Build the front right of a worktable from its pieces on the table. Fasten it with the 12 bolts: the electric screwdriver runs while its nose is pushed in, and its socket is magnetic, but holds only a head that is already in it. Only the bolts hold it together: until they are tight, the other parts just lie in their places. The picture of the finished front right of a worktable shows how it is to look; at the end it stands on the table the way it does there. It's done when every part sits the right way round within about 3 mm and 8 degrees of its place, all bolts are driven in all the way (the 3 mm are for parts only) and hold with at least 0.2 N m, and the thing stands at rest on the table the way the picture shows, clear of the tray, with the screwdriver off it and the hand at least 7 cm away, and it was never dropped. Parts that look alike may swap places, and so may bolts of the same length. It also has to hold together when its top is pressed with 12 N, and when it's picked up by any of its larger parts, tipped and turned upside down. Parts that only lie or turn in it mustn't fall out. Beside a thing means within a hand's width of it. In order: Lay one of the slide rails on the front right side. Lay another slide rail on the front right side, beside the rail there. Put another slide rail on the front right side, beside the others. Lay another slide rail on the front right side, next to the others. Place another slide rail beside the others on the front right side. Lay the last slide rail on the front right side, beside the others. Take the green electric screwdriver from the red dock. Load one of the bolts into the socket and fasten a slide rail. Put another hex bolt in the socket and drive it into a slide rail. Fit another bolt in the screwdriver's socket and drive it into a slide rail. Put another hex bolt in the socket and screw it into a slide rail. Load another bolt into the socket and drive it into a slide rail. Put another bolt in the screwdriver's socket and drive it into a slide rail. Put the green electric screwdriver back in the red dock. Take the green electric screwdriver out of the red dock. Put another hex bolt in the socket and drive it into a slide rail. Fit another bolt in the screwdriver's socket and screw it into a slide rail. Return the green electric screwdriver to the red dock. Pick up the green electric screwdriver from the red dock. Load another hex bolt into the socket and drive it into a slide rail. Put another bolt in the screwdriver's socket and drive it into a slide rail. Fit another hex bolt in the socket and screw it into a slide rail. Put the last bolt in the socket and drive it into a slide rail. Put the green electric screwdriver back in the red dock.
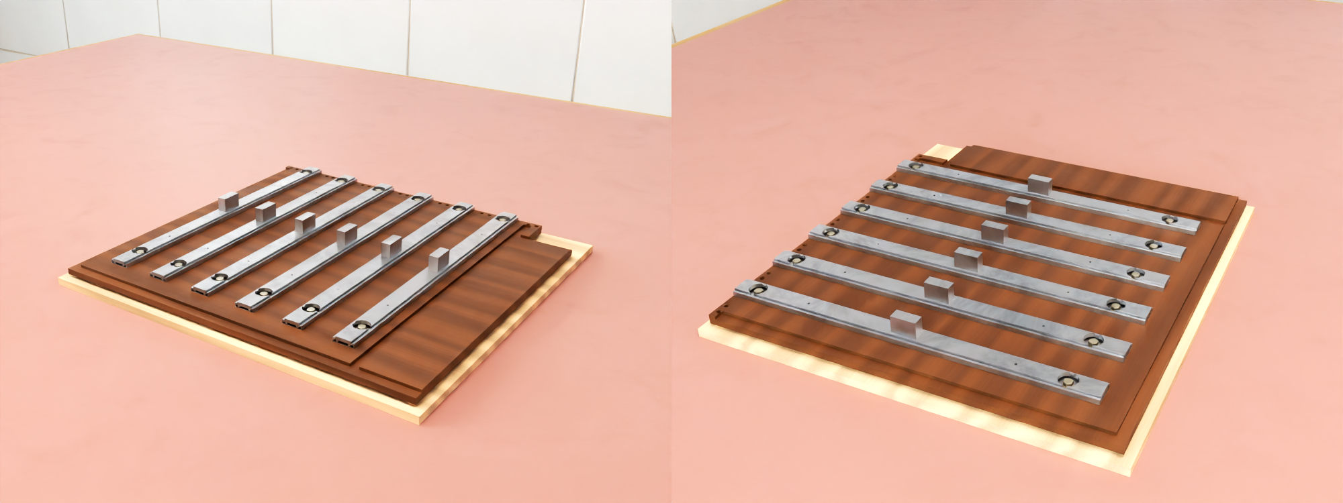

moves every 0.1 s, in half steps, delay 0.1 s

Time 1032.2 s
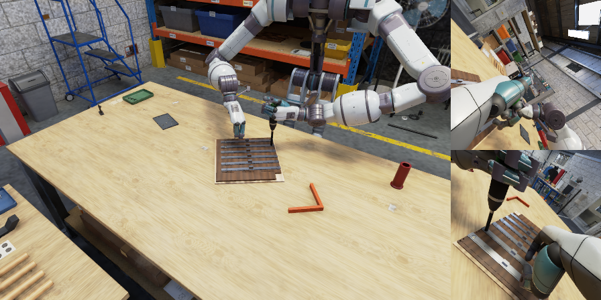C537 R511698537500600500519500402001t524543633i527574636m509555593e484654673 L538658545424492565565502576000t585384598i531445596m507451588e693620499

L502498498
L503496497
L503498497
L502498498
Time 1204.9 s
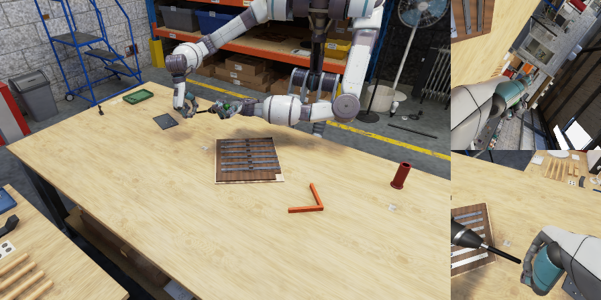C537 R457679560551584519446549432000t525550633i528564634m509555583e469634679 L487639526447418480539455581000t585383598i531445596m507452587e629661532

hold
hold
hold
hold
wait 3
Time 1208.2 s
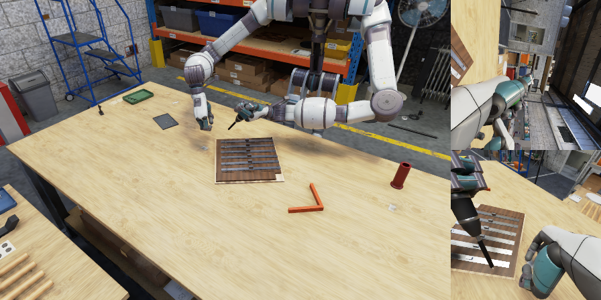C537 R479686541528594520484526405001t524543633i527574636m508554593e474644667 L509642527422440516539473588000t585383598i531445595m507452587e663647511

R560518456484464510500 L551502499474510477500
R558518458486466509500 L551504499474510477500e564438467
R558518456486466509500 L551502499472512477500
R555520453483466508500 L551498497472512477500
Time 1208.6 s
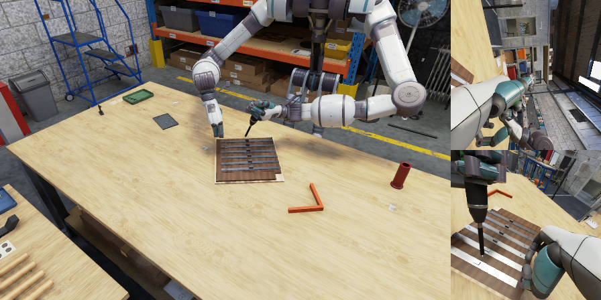C537 R492691531516598516508515401001t524543633i527574636m508554593e477649660 L520644528415458532542483589000t585383598i531445595m507452587e678635505

R555518451483466508500 L553500499474512477500
R553514453486466509500 L553500500474512477500
R552514456486466509500 L547508500477510480500
R549516461485470507500 L535520500482508484500
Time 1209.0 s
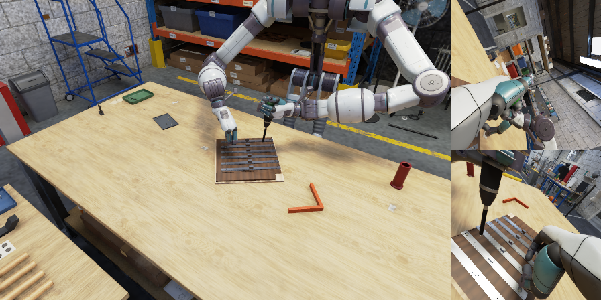C537 R503695520506600508533505406001t524543633i527574636m508554593e481653651 L531645528413479545547493588000t585383598i531445595m507452587e692623500

R535514472489476506500 L518530500489506488500e515482495
R522506481493484504500 L504526499
R508504492496492501500 L500518500
L500504500498500498500
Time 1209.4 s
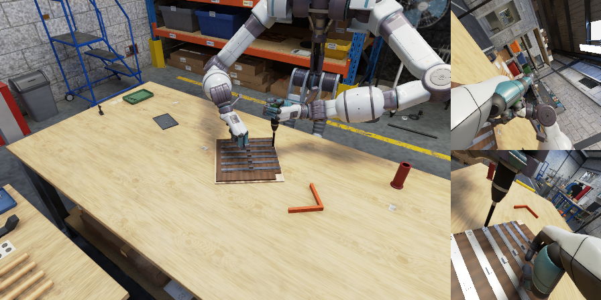C537 R511697513500600500549500413001t524543633i527574636m508554593e483655645 L536651528414490549550496587000t585383598i531445595m507452587e696619500

R500498500
L500498500498500498500
hold
hold
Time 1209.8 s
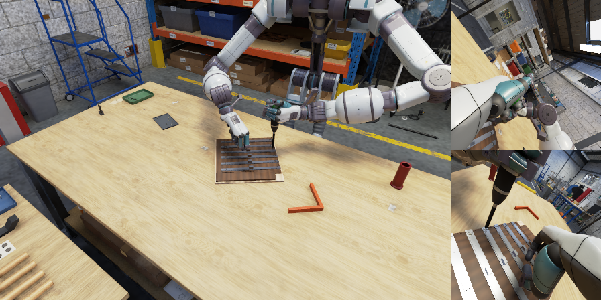C537 R511697513500600500550500413001t524543633i527574636m508554593e483655645 L536652528414490549550497587000t585383598i531445595m507452587e696619500

hold
hold
hold
hold
hold
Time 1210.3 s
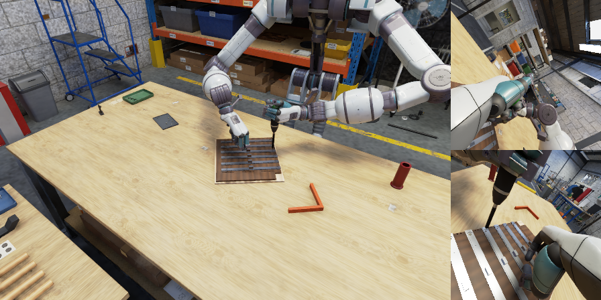C537 R511697513500600500550500413001t524543633i527574636m508554593e483656645 L535652528414490549550497587000t585383598i531445595m507452587e696619500

hold
hold
hold
hold
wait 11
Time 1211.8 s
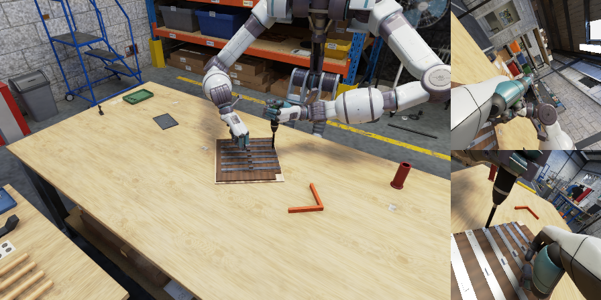C537 R511697513500600500550500413001t524543633i527574636m508554593e483656645 L535652528414490549550497587000t585383598i531445595m507452587e696619500

hold
hold
hold
hold
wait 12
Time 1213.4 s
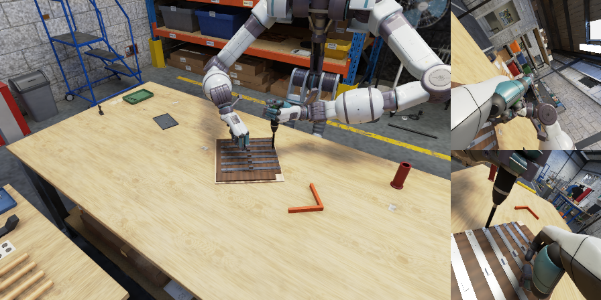C537 R511697513500600500550500413001t524543633i527574636m508554593e483656645 L535652528414490549550497587000t585383598i531445595m507452587e696619500

hold
hold
hold
hold
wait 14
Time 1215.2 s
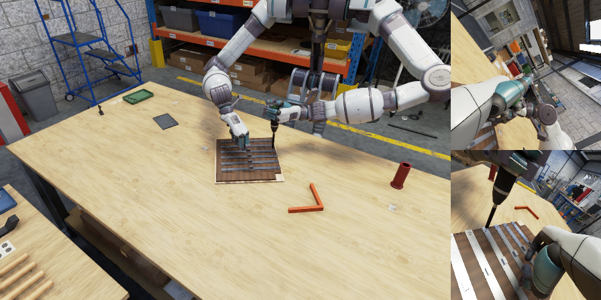C537 R511697513500600500550500413001t524543633i527574636m508554593e483656645 L535652528414490549550497587000t585383598i531445595m507452587e696619500

hold
hold
hold
hold
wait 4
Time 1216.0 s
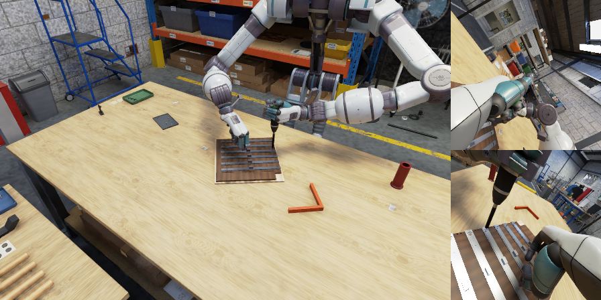C537 R511697513500600500550500413001t524543633i527574636m508554593e483656645 L535652528414490549550497587000t585383598i531445595m507452587e696619500

hold
hold
hold
hold
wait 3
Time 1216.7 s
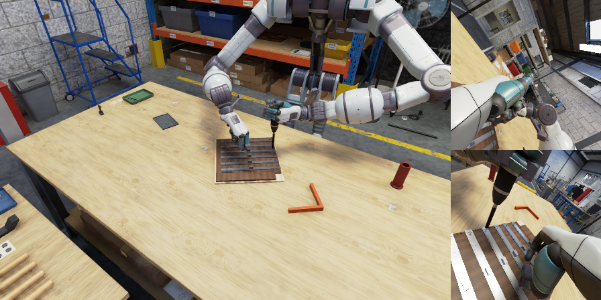C537 R511697513500600500550500413001t524543633i527574636m508554593e483656645 L535652528414490549550497587000t585383598i531445595m507452587e696619500

hold
hold
hold
hold
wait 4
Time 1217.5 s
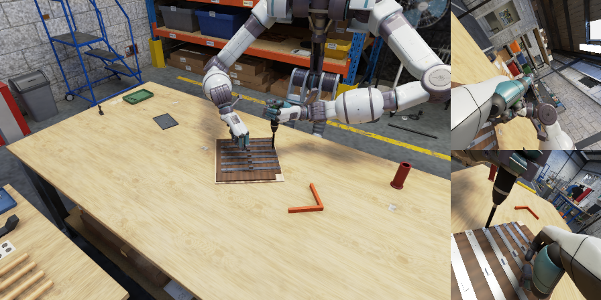C537 R511697513500600500550500413001t524543633i527574636m508554593e483656645 L535652528414490549550497587000t585383598i531445595m507452587e696619500

hold
hold
hold
hold
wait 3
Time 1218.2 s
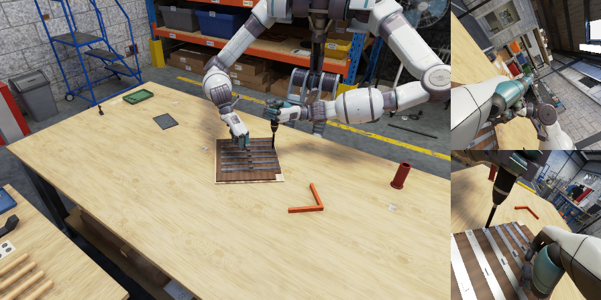C537 R511697513500600500550500413001t524543633i527574636m508554593e483656645 L535652528414490549550497587000t585383598i531445595m507452587e696619500

hold
hold
hold
hold
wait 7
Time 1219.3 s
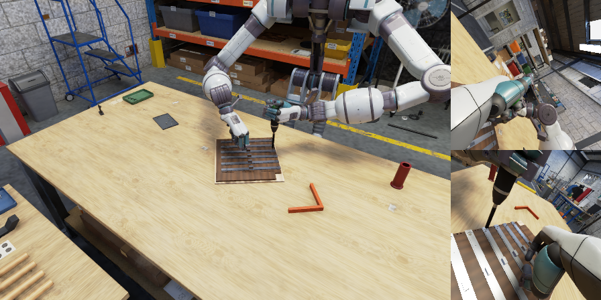C537 R511697513500600500550500413001t524543633i527574636m508554593e483656645 L535652528414490549550497587000t585383598i531445595m507452587e696619500

hold
hold
hold
hold
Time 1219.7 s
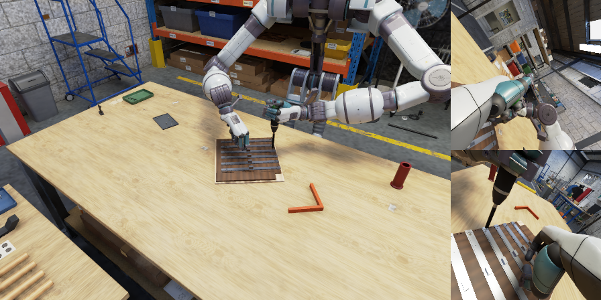C537 R511697513500600500550500413001t524543633i527574636m508554593e483656645 L535652528414490549550497587000t585383598i531445595m507452587e696619500

hold
hold
hold
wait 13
L500500502498500498500
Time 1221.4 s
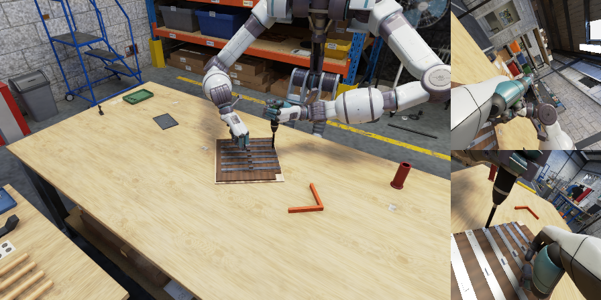C537 R511697513500600500550500413001t524543633i527574636m508554593e483656645 L535652528414490549550497587000t585383598i531445595m507452587e696619500

L503506512494500499500
L506512519490500500500
L505512515492500502500
L503508505
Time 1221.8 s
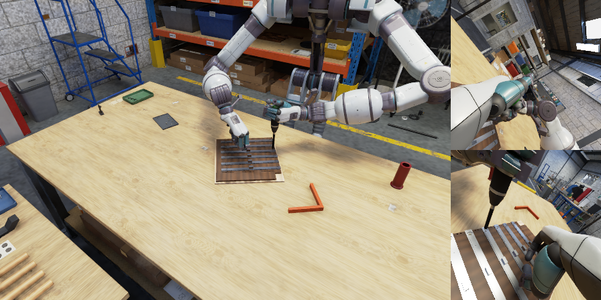C537 R511697513500600500550500413001t524543633i527574636m508554593e483656645 L536654531414492550550501587000t585383598i531445595m507452587e696621501

hold
L500500502498500498500
L501498504
L503500505
